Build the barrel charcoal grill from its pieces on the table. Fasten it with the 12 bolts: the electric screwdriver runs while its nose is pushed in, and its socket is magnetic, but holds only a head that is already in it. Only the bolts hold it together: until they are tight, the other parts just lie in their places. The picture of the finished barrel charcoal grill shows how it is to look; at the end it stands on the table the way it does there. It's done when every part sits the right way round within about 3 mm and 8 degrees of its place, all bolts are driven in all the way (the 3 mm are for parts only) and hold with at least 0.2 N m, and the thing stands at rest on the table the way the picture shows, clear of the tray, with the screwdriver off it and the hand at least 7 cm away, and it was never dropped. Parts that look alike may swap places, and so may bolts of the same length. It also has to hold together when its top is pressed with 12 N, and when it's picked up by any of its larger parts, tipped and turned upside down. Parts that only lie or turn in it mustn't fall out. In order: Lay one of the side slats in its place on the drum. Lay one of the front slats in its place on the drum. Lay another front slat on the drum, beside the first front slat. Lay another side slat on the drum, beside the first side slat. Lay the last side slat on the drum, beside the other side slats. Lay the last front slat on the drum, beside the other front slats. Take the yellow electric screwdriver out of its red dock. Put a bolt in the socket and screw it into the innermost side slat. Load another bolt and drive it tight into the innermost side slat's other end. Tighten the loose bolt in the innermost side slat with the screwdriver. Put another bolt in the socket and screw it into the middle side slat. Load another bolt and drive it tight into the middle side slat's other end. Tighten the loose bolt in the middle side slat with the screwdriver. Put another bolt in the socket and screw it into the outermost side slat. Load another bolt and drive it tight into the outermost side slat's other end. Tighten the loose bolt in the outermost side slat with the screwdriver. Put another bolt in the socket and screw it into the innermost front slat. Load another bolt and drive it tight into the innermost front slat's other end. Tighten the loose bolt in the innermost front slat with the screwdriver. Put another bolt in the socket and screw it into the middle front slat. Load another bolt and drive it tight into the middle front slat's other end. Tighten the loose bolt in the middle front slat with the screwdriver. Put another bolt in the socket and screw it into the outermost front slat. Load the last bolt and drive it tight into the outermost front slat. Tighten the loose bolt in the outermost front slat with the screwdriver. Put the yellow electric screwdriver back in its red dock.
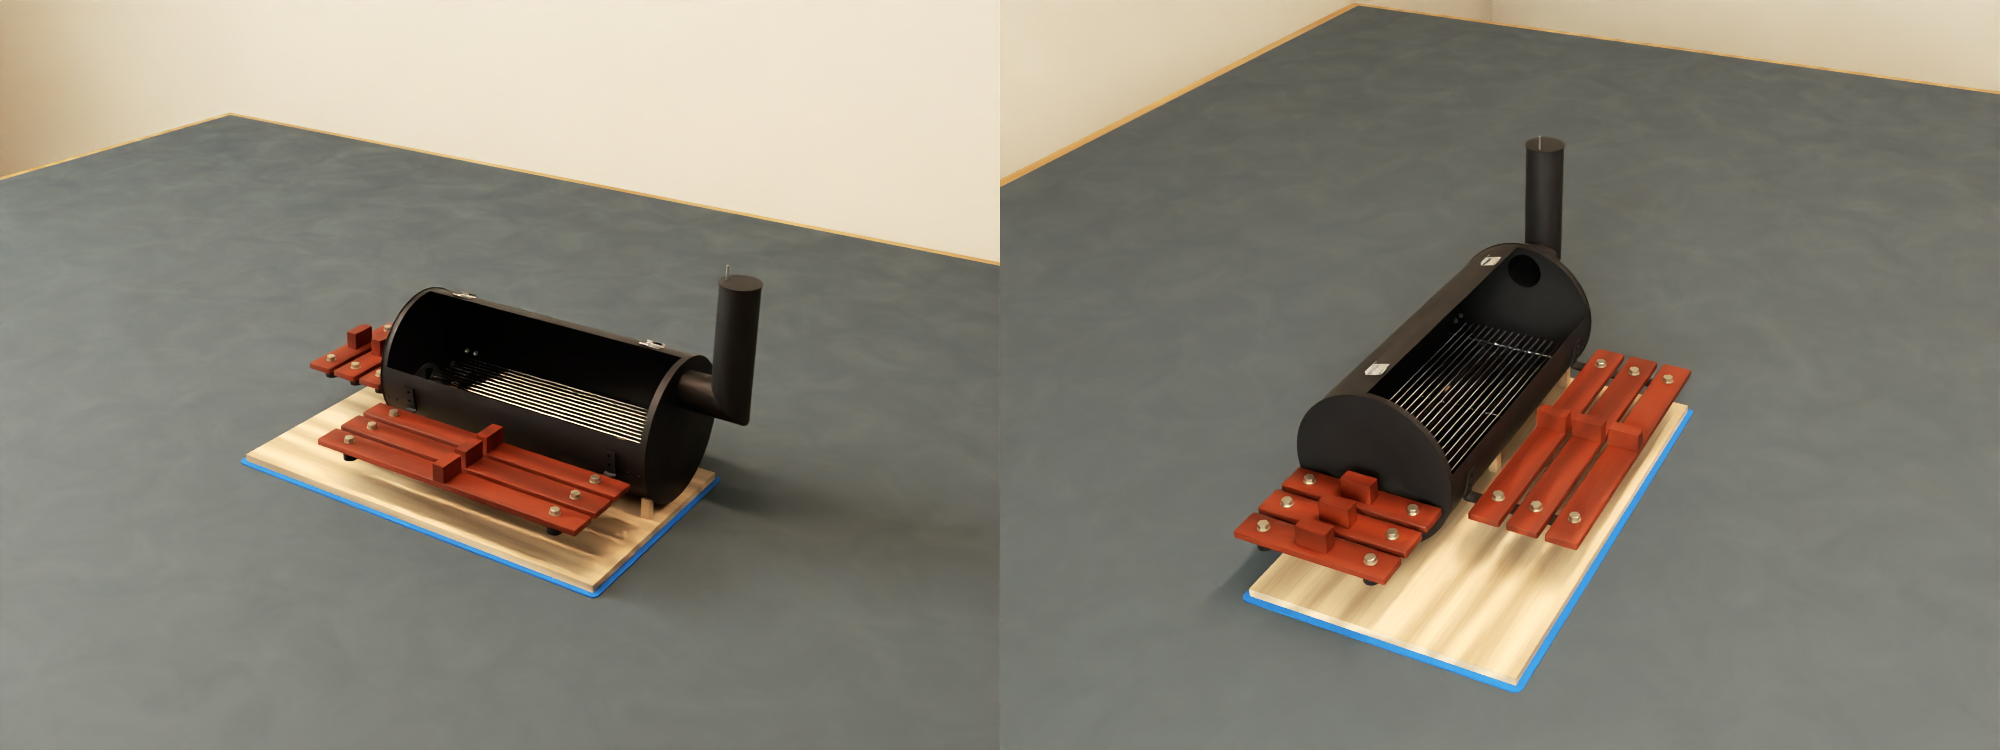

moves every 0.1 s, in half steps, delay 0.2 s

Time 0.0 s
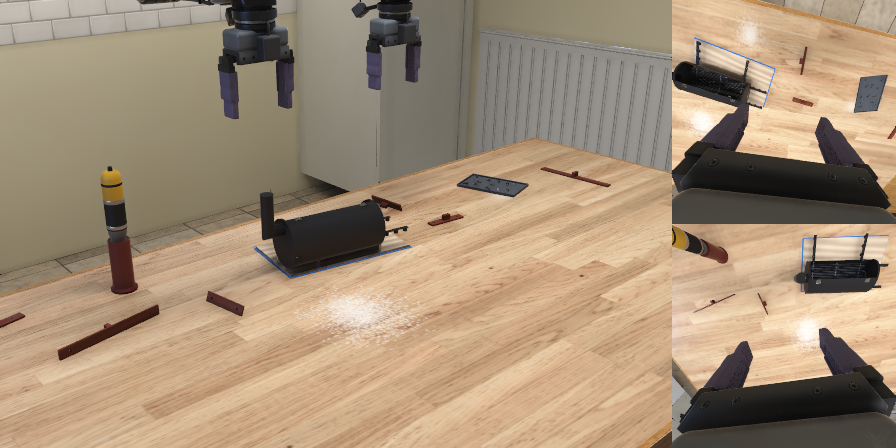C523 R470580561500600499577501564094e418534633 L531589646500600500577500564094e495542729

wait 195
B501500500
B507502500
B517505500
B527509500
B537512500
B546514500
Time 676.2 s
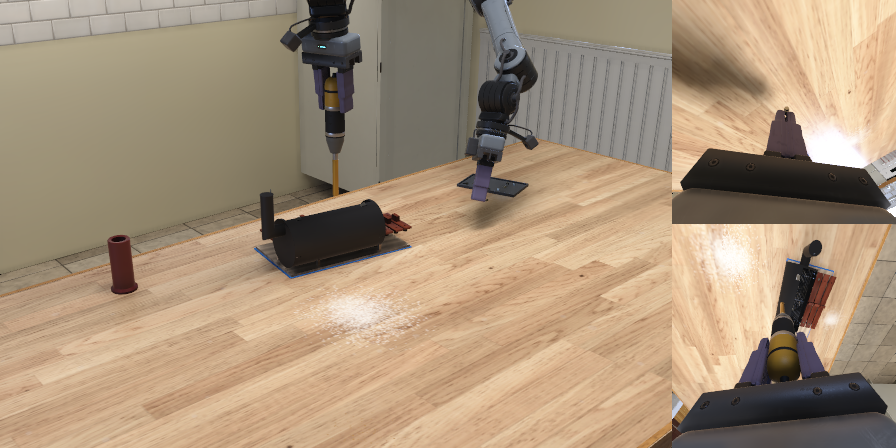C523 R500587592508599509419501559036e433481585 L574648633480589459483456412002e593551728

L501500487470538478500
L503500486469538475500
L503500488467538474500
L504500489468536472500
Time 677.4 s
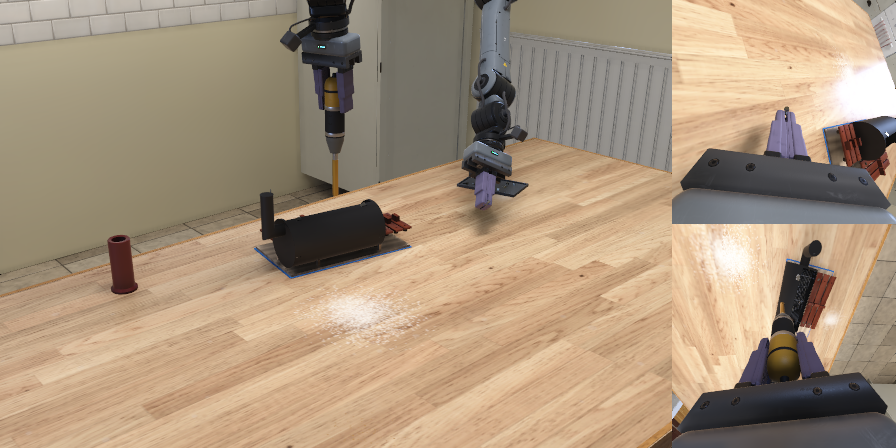C523 R501587592508599509419501559036e433481585 L576649626484560422408463490002e596550731

L503500486472522461500
L501502486473520464500
L503502486479514472500
L503502488486508480500
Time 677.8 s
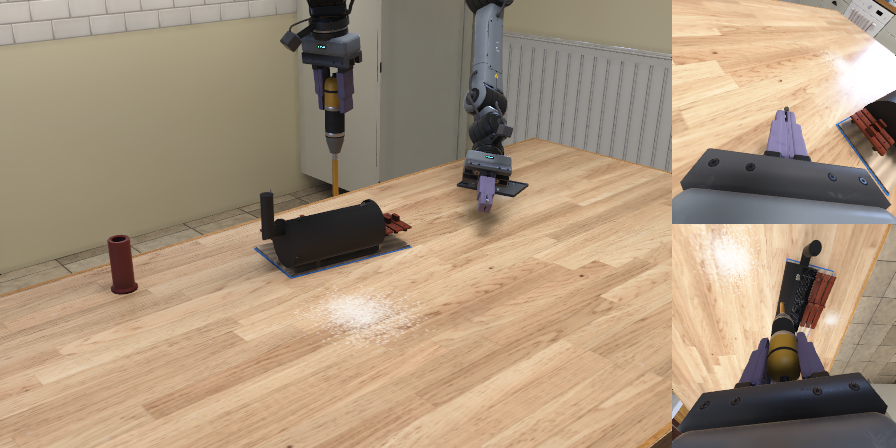C523 R501587592508599509419501559036e433481585 L577649623485547413401492512002e590552727

L503502493494504489500
hold
hold
hold
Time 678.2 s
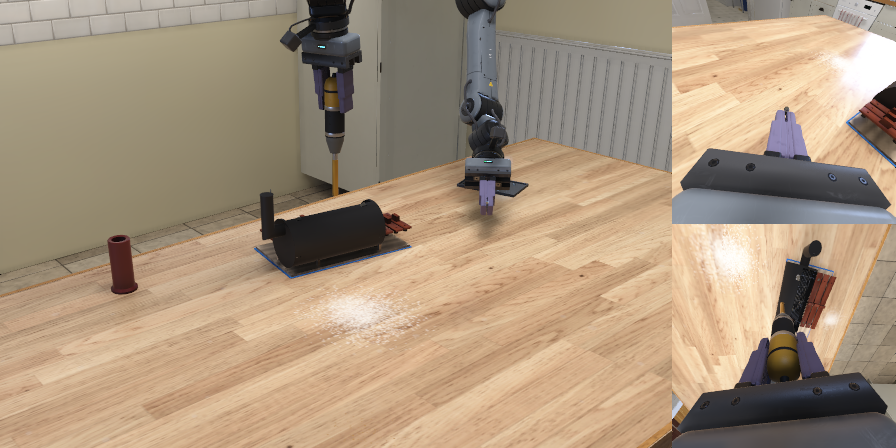C523 R501587592508599509419501559036e433481585 L577649621486543411401502517002e586553724

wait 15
R517500507
R541502516500498500500
R568506524500496500500
R587508530500492500500
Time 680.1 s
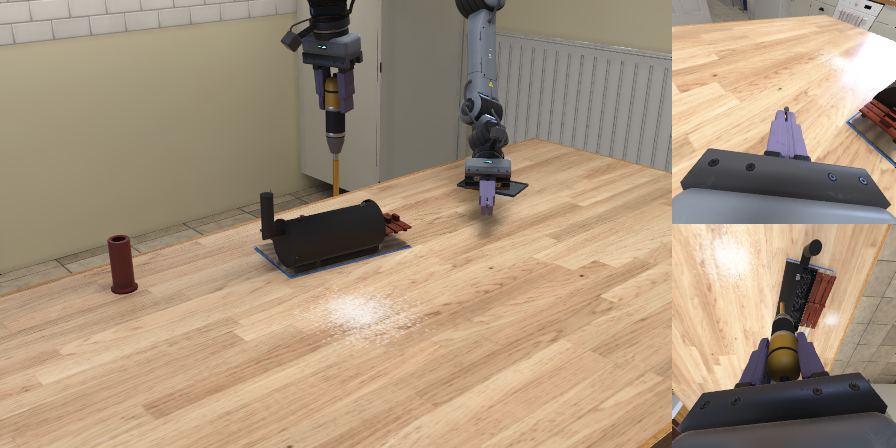C523 R503588593508599509419501559036e437481584 L577649621486543411401502517002e586553724

R596506535500488500500
R598502536500486500500e606506492
R598498536500484500500
R598496536498482499500
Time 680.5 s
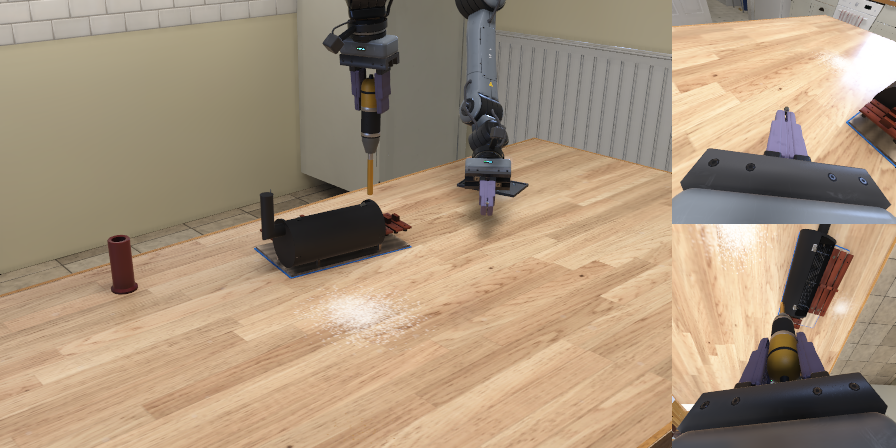C523 R525590601507599510414500552036e459484581 L577649621486543411401502517002e586554724

R596496535498484499500
R596494535500484500500e600500520
R596492535501484498500 Le494498498
R596492534501486498500
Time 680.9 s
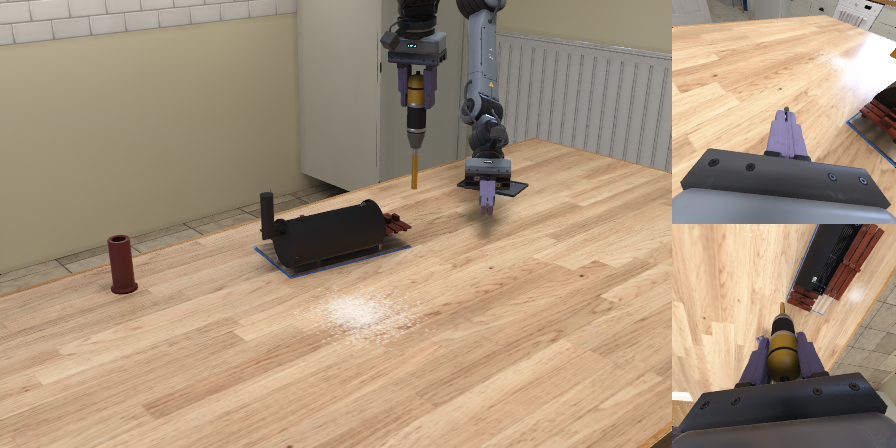C523 R546589609505599511408500540036e482485584 L577649621486543411401502517002e587554725

R596496534500486500500
R596502535500486500500
R584516533500488500500
R566536524498492499500
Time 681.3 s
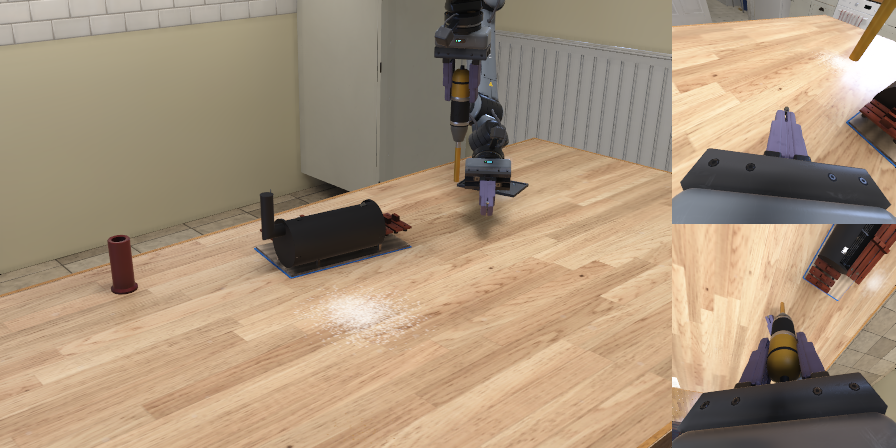C523 R565589616504599512405500531036e503486593 L577649621486543411401502517002e586553724

R538542513
R514534503
R501522498
R499512497
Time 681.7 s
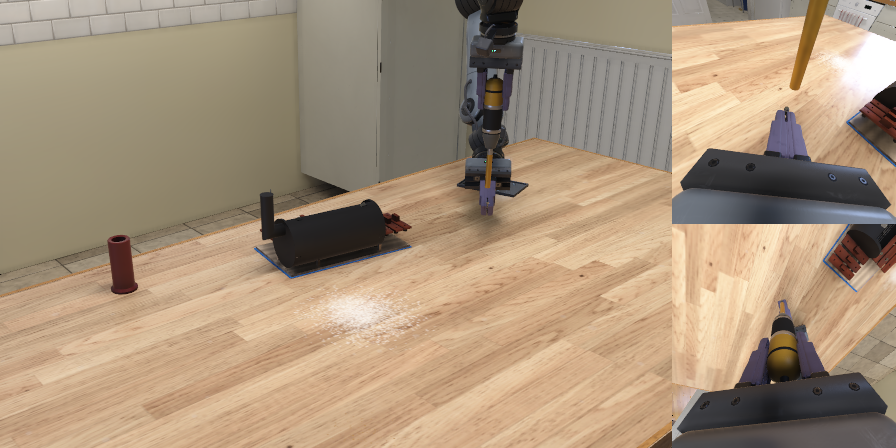C523 R577596621504599511404501526036e513492601 L577649621486543411401502517002e586553724

hold
R500500500
hold
hold
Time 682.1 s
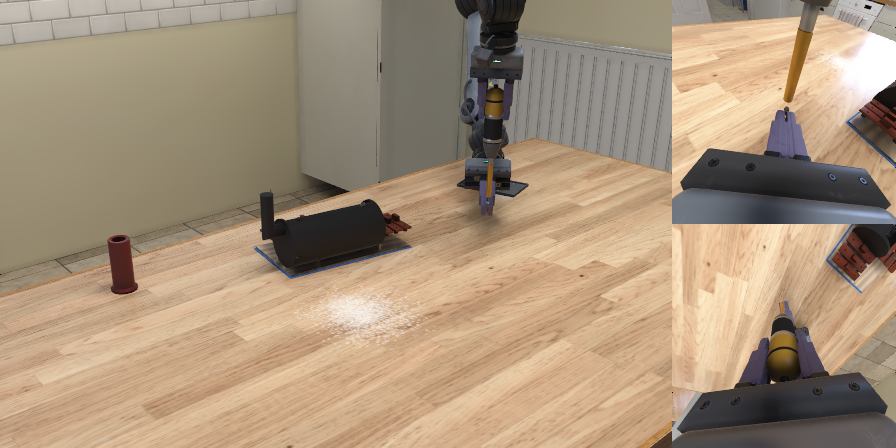C523 R577599621504599511404501526036e513493601 L577649621486543411401502517002e586553724

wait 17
R500504500
R499508502
R499508504 L500498500
R499506502
R500504500
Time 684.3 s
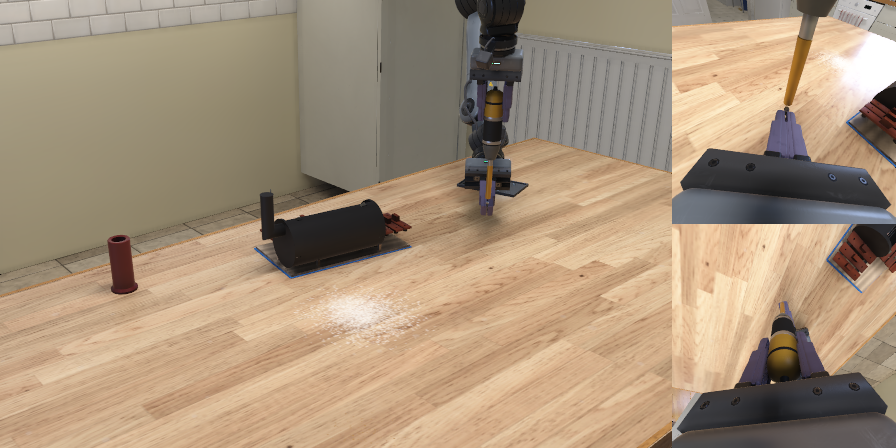C523 R577601621504599511404501526036e513495602 L577649621486543411401502517002e586553724

R501504498
hold
R500502500
R502500501
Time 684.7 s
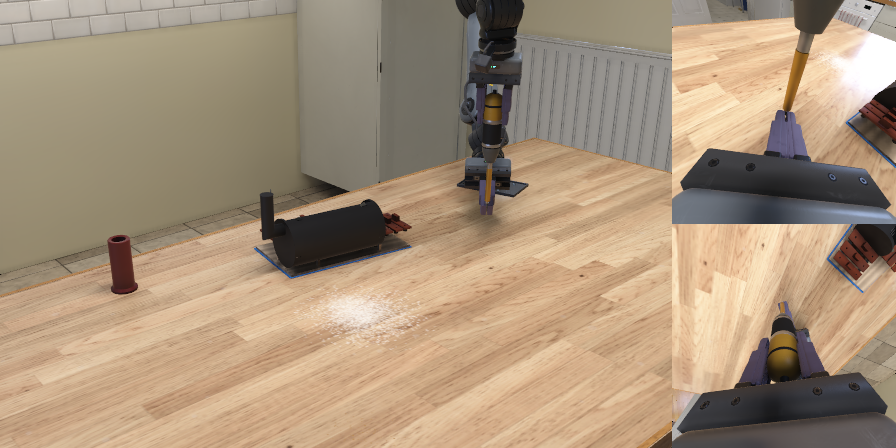C523 R577602621504599511404501526036e513495602 L577649621486543411401502517002e586553724

hold
R502500501
R499500502
R497500501
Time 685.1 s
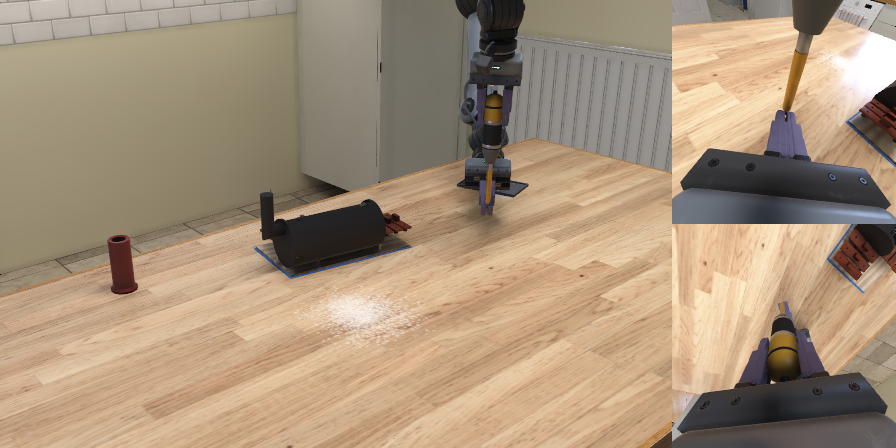C523 R577602621504599511404501526036e514495603 L577649621486543411401502517002e586553724

R496500499
R497500497
R500500496502500501500
R503500497
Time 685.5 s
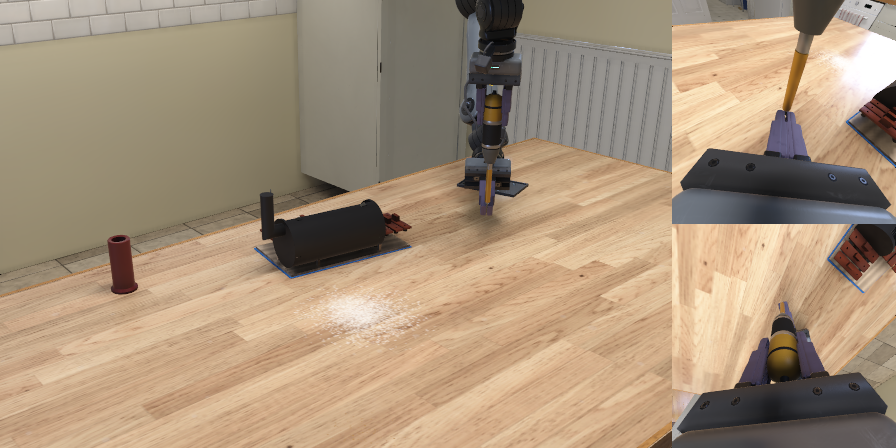C523 R577602621504599511404501526036e513495602 L577649621486543411401502517002e586553724

R504500500
R504500501
hold
hold
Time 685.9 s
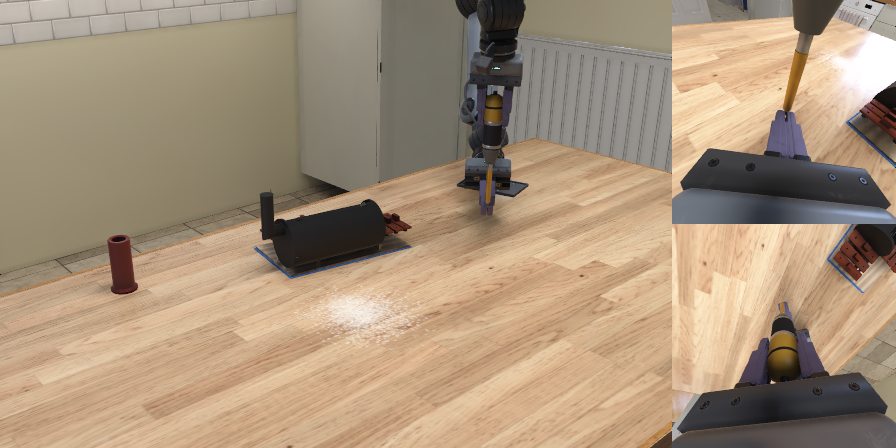C523 R577602621503599512404500526036e514496603 L577649621486543411401502517002e586553724

hold
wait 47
R500500500501506498500
R499500502501516498500
R499500502501522498500
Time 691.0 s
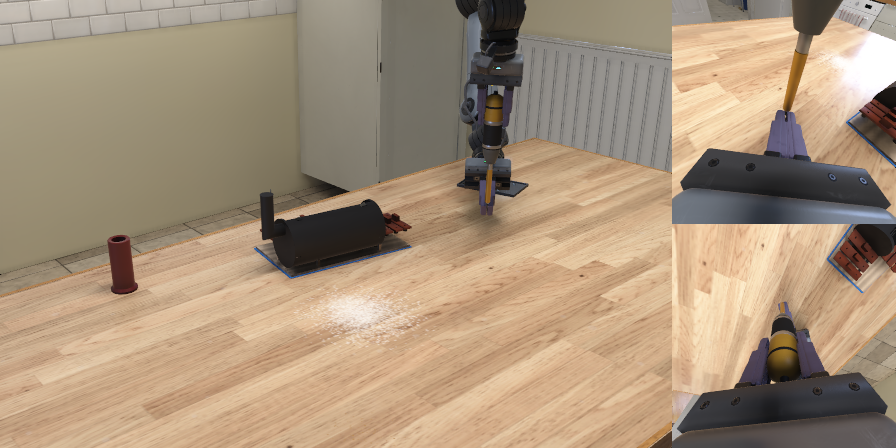C523 R577602621503599512404500527036e513496602 L577649621486543411401502517002e586553724

R500500500500524500500
R502500501500526500500e495504496
R503500499501526498500
R501500498503524499500
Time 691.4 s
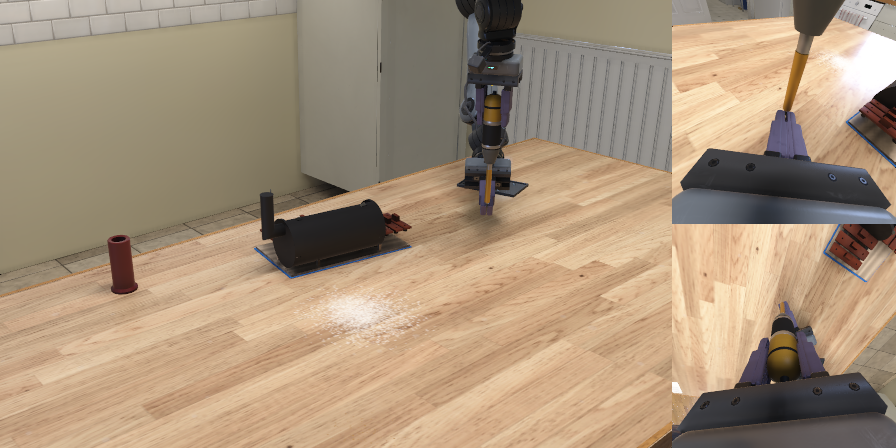C523 R577603621506599510411501545036e512497601 L577649621486543411401502517002e586554725

R501500498502524501500
R502498501500524500500
R502498501500524500500
R503498499502526501500
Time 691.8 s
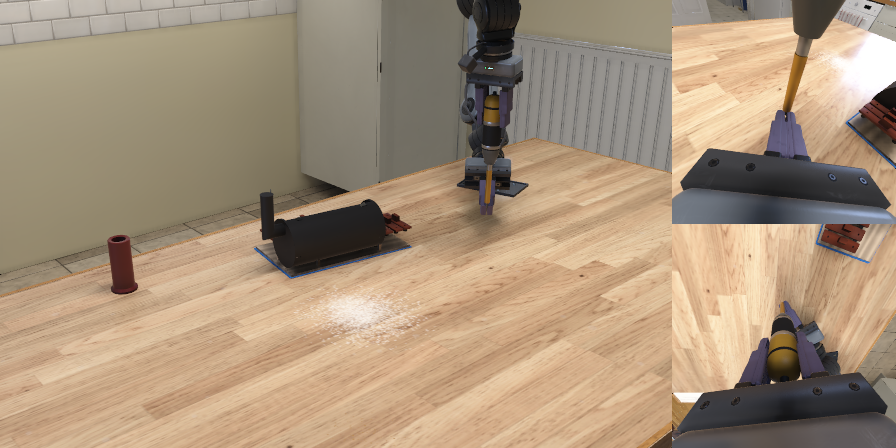C523 R577603621508599509419501559036e510499600 L577649621486543411401502517002e587554725

R503498499503526499500
R503498499501524498500
R501498498500524500500
R501498498500524500500
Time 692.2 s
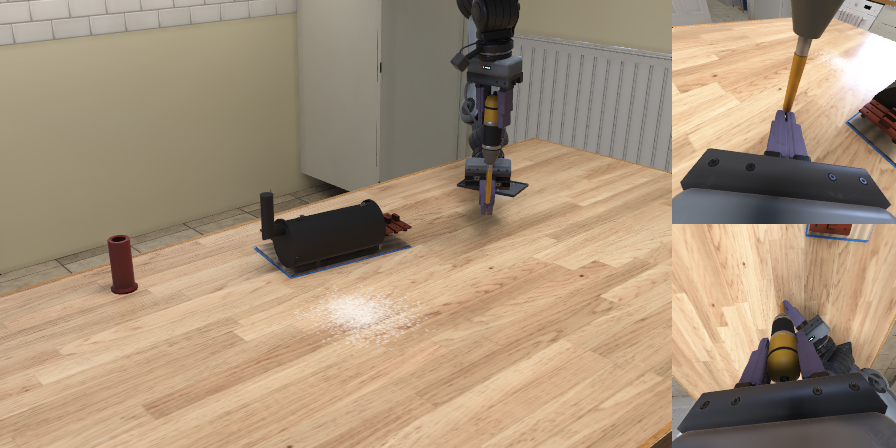C523 R577603621510599507434501575036e508501600 L577649621486543411401502517001e587554725

R501498498500526500500
R501498498500526500500e498502499
R503498499500524500500
R503498499500524500500
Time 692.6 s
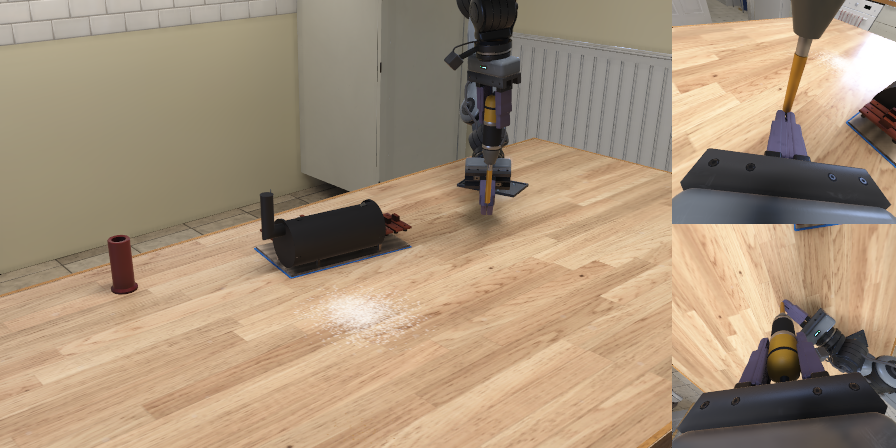C523 R577603621511599506448501585036e507502600 L577649621486543411401502517002e587554725

R500498500501524498500
R500498500501524498500
R501498498500524500500
R503496499500526500500
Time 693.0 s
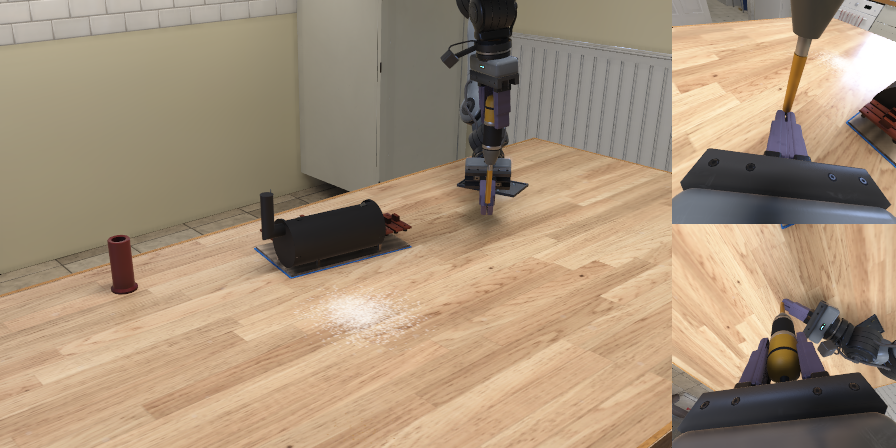C523 R577603621512599503467501594036e506504600 L577649621485543411401502517001e587554725

R503498499501526498500
R501498498501518498500
hold
R501498498501502498500
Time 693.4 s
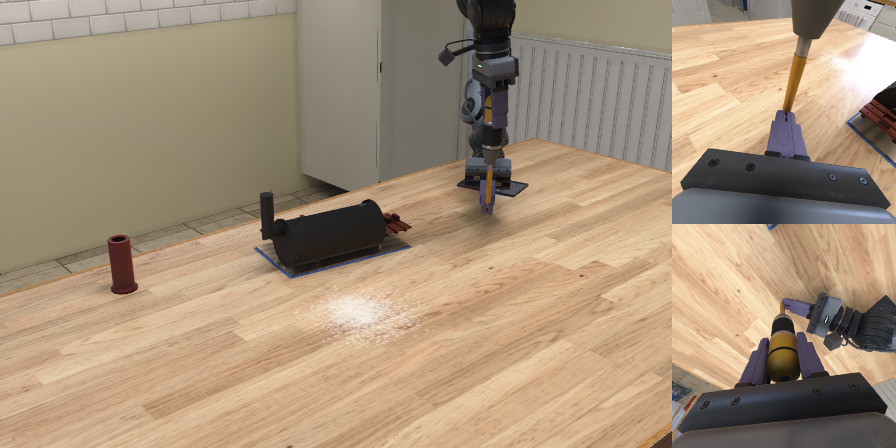C523 R578603621512599501483501599036e506506600 L577649621486543411401502517002e587554725

hold
hold
hold
hold
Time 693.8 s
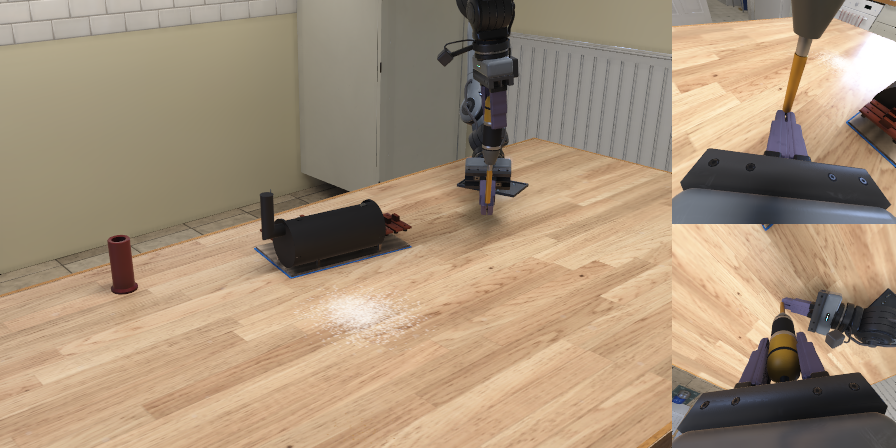C523 R578603621513599501485501599036e505506600 L577649621486543411401502517002e586554725

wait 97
R502498501500498500500
R502498501500492500500
R500498500501482498500
R500498500501472498500
R499498502500468500500
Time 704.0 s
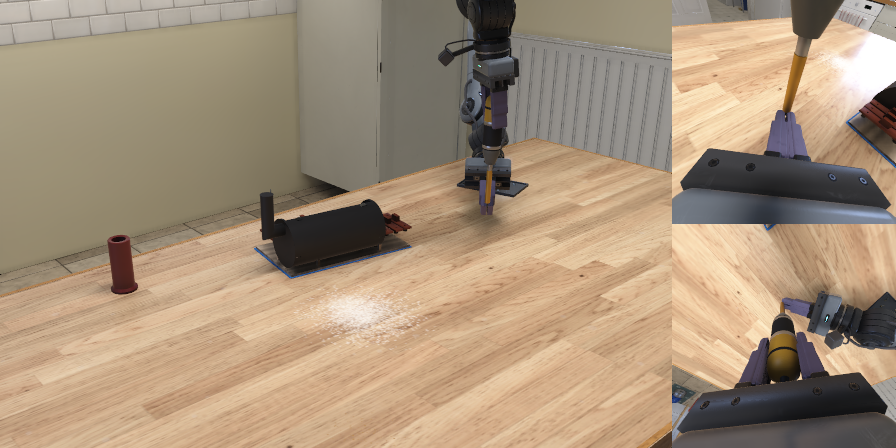C523 R578603621512599502478501598036e506505600 L577649621486543411401502517002e586554725

R501498503500468500500e510484502
R501498503501476498500
R500498500500494500500
R500500500500504500500
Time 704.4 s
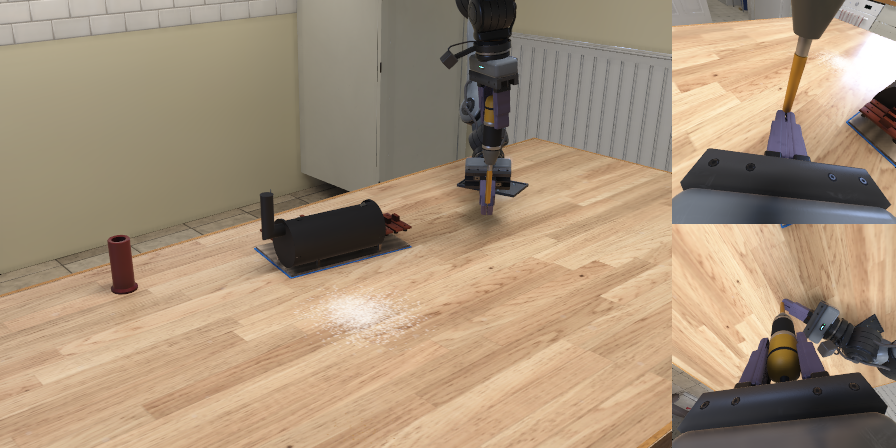C523 R578603621512599505457501590036e507503600 L577649621486543411401502517001e586553724

L500500500
R500498500500502500500
hold
hold
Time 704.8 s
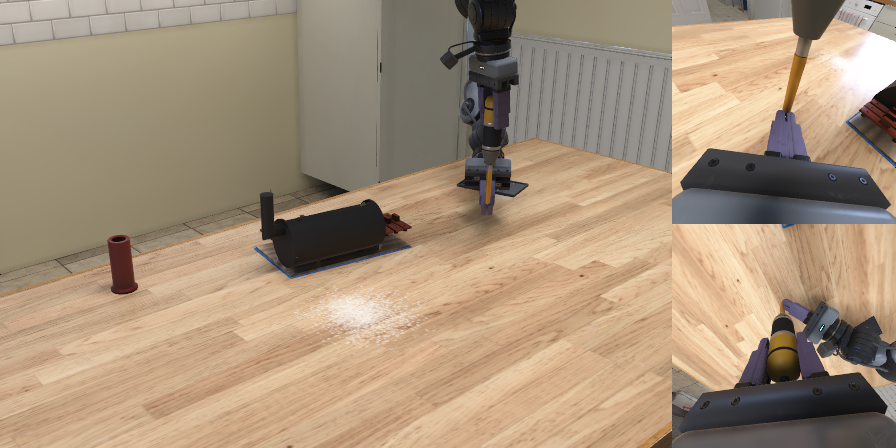C523 R578603621512599504459501591036e507503600 L577649621486543411401502517001e585553724

hold
hold
hold
hold
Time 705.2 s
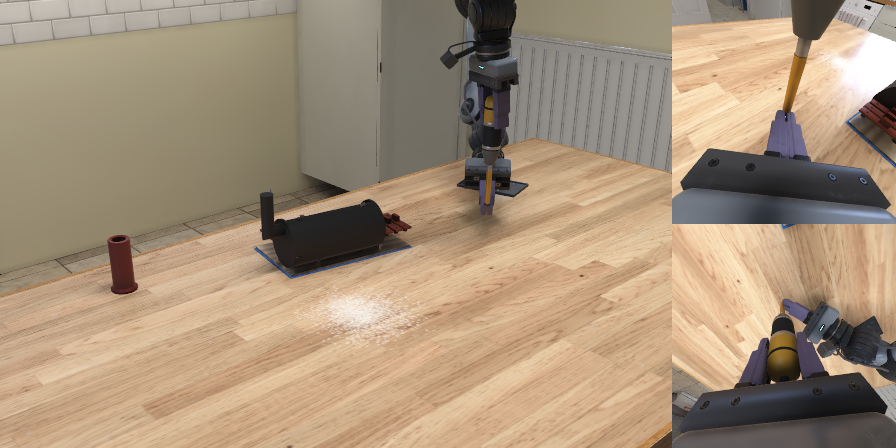C523 R578603621512599504459501591036e507503600 L577649621486543411401502517002e585553724

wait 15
L501500498500500500515
L501500498500500500507
hold
L500500500
R501496498 L499502502
R501478498 L503504519
